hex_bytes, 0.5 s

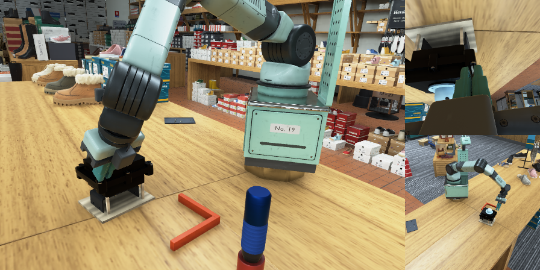R -192 261 517, -40 82 41, -67 5 -74, 6. Camera 389, 1 32 95, 100 -4 0

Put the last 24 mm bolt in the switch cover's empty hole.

81680281F800800800EF9
